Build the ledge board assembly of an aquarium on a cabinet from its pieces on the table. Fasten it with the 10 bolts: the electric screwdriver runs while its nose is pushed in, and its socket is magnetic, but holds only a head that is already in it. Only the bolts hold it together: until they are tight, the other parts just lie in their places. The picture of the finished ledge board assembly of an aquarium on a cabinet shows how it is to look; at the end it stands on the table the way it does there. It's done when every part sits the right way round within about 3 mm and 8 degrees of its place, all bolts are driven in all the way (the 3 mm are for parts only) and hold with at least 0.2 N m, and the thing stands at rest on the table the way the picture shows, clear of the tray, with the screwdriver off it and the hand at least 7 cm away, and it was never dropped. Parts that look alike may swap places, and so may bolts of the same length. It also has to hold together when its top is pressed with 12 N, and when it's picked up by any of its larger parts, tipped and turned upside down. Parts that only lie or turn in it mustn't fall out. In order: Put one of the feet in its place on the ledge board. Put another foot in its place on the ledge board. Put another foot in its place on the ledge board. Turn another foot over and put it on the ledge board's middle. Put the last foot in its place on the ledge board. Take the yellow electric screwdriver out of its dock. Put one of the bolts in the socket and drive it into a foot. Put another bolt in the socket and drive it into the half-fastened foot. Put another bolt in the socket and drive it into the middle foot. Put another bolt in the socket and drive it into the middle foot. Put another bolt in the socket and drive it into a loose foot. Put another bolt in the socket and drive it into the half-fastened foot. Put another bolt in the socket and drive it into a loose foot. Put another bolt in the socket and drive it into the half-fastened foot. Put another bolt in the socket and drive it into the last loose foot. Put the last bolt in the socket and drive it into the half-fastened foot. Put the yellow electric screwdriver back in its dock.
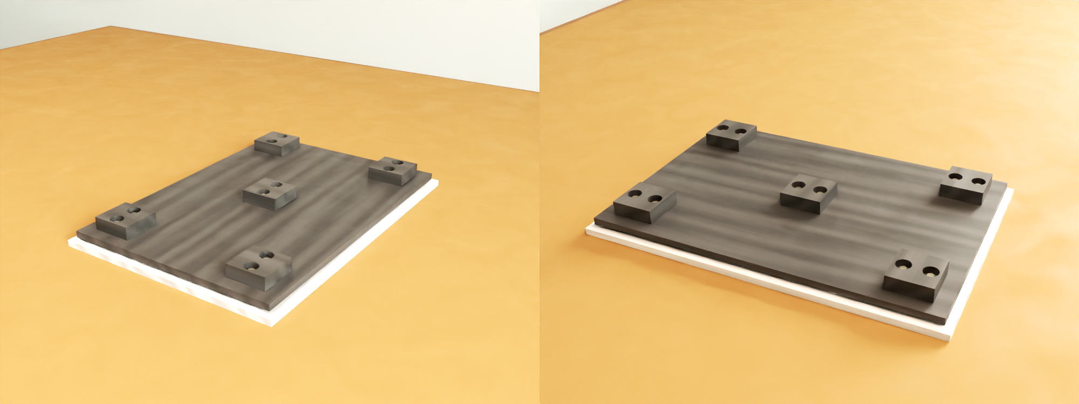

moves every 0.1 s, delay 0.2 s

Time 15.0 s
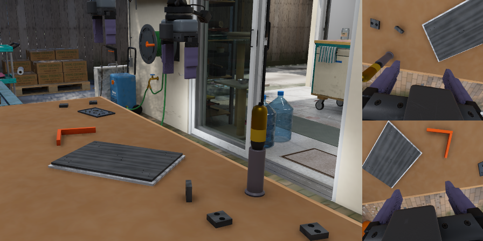C515 R439516551501600500448501585094e527467571 L498530481500600500448500585094e587466471

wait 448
B502497503
B506489509
B512478518
B517468526
B522459534
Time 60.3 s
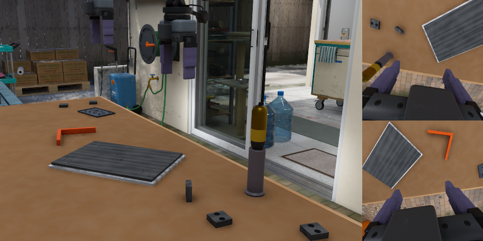C515 R432516549501600500445501583094e521467572 L494530481500600500445500583094e584466474

B527453540
B530448543
B531446545
B531446546
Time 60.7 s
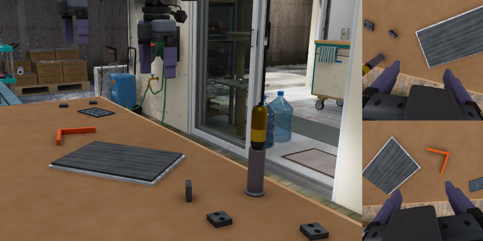C515 R412516542501600500436501577094e496467576 L480530482500600500436500577094e570466486

B530448544
B528452540
B524458535
B519466529
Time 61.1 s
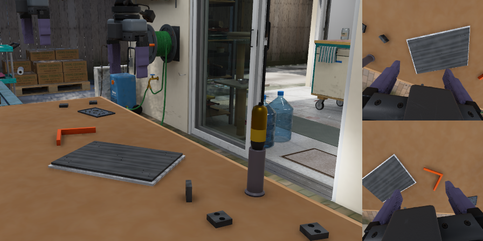C515 R387516531501600500426501568094e466467575 L463530480500600500426500567094e552466496

B514475522
B508485513
hold
hold
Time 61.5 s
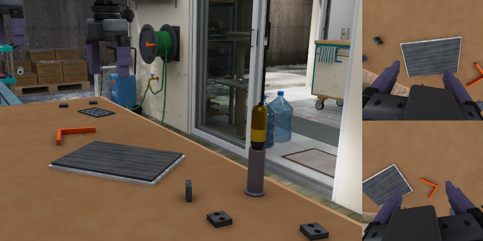C515 R375516524501600500422501562094e451467573 L454530479500600500421500562094e542466501

hold
hold
hold
hold
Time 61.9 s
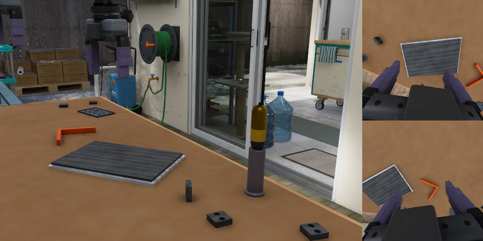C515 R376516524501600500422501562094e451467574 L455530479500600500422500562094e542466501

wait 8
R500502500 L500502500
R500508500e500508500 L500508500e500508500
R500516500e500517500 L500515500e500517500
R501521500e500523500 L500521500e500523500
